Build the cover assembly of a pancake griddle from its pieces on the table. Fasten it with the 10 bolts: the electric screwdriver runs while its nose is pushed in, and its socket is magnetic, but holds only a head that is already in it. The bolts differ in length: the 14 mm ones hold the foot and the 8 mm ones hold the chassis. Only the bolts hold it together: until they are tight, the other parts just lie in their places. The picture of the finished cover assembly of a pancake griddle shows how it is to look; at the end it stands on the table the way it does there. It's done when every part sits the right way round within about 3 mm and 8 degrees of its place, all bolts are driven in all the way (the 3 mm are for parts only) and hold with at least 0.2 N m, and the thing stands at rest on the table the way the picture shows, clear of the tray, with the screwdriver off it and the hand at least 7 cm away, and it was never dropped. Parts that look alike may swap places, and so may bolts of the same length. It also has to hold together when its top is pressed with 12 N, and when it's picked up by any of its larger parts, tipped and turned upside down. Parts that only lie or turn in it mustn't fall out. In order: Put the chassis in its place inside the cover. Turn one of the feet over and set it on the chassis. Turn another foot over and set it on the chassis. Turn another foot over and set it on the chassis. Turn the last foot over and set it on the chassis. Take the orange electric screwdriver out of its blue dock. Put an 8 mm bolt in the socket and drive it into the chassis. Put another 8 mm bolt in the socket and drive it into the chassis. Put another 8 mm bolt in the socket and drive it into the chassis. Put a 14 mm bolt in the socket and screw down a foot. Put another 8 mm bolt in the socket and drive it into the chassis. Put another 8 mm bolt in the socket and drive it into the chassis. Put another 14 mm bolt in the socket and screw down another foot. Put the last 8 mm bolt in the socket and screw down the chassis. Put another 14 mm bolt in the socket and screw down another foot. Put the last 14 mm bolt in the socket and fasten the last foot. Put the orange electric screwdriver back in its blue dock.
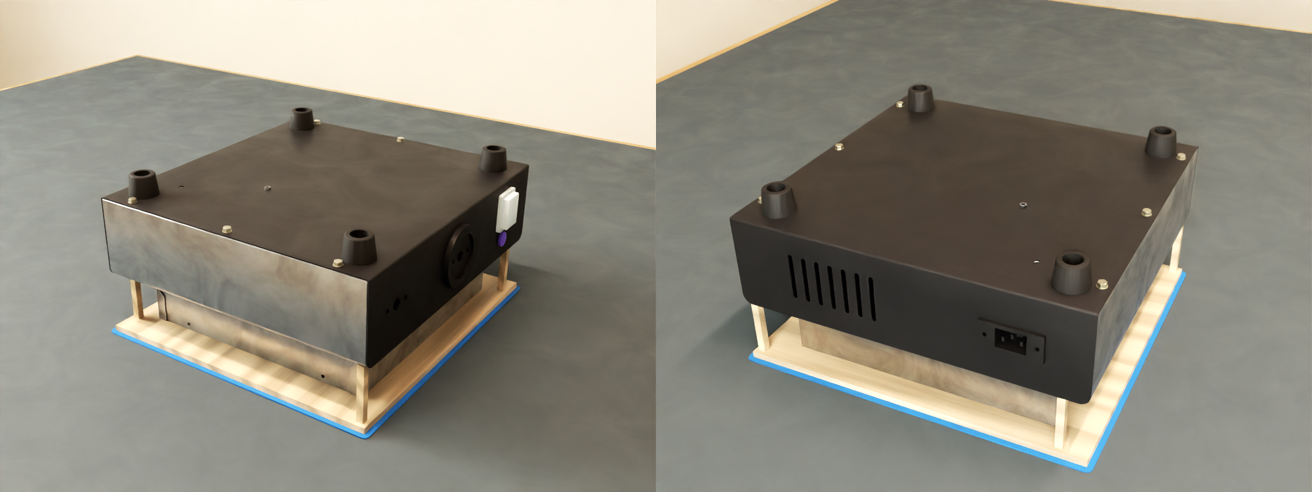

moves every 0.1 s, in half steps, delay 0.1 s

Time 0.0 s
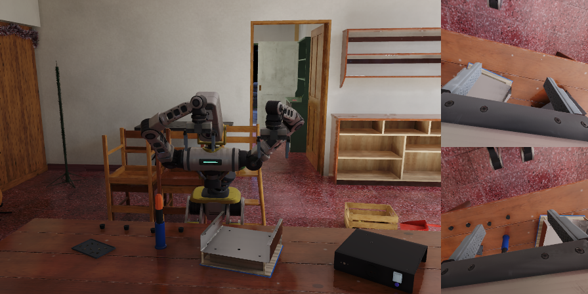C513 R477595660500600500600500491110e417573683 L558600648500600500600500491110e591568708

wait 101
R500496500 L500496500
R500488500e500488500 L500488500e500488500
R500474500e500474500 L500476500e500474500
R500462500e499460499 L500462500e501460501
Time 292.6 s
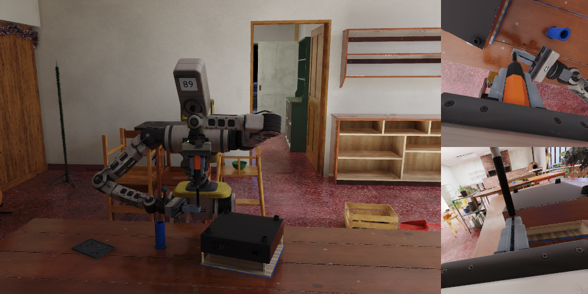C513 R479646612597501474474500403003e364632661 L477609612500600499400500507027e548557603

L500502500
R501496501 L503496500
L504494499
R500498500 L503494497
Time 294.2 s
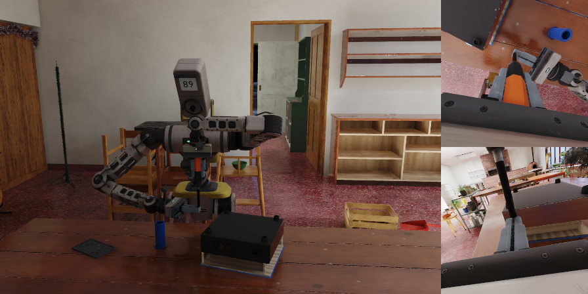C513 R479646612597501474474500403003e364632661 L478611612500600500400500507027e549558603

hold
hold
hold
hold
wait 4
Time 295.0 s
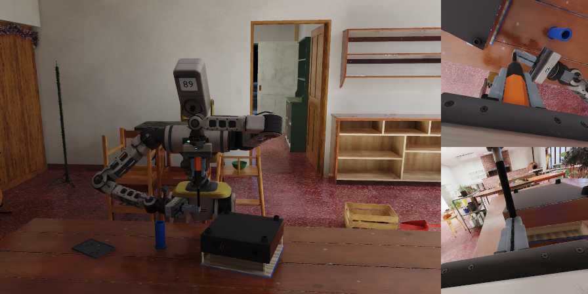C513 R479646612597500474474500403003e364632661 L478610612500600500400500507027e549558603

hold
L500500500
L500496500
L501488501
L501480504
L500474506
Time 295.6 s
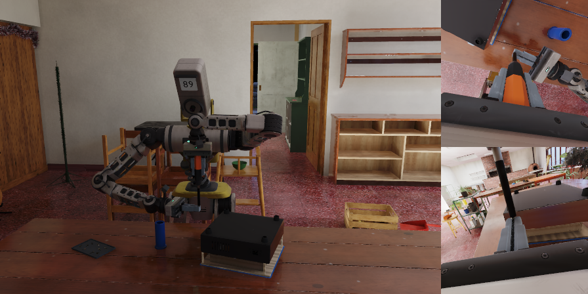C513 R479645612597500474474500403002e365632661 L478608612500600500400500507027e549557603

L501474507
L500478506
L500484503
L500492503
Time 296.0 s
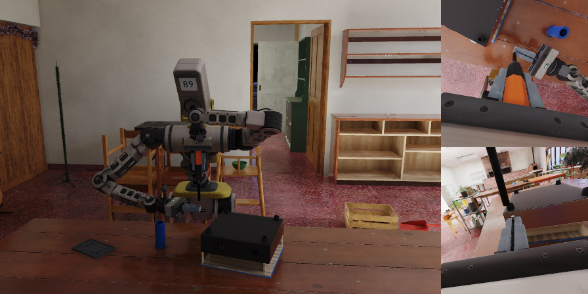C513 R479645612597500474474500403002e365632662 L478604614500600500400500507027e549555604

hold
L500498500
hold
hold
hold
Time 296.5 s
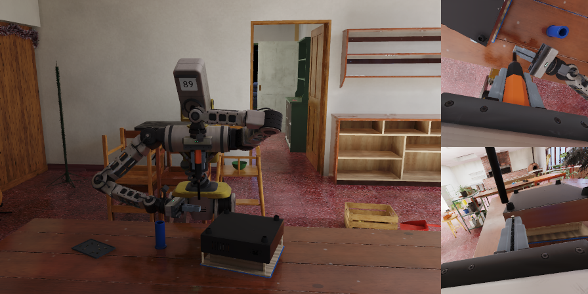C513 R479645612597500474474500403003e365632662 L478603614500600500400500507027e549554605

hold
hold
hold
R500500500500500500509
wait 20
L497502497e499496501
L494508494
L493514493
L494518494
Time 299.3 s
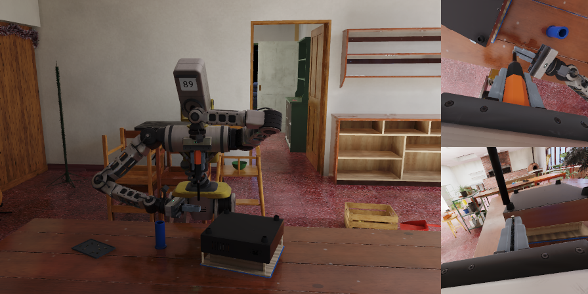C513 R479645612597500474474500403003e365632662 L478604613500600500400500507027e549554605

L496518496
L499518499
L501514499
L503510500
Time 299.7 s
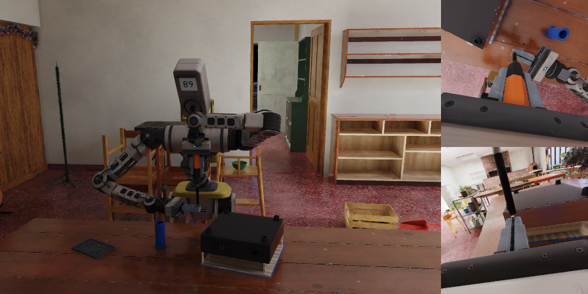C513 R479645612597500474474500403003e365632661 L477608612500600500400500507027e548556604

L501508501
R500500500
L503498500
L506494500
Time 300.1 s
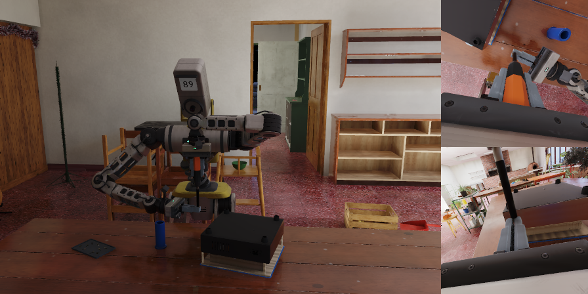C513 R479646612597500474474500403003e364632661 L477610612500600499400500507027e548557603

L506492500
L503496500
L501502499
L501506499
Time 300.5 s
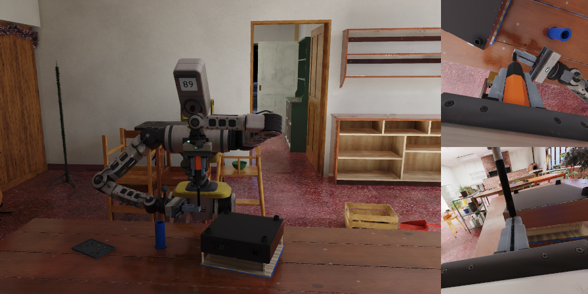C513 R479645612597500474474500403003e365632661 L478609612500600500400500507027e549557604

L500508500
L500512500
L501512501
L501510501
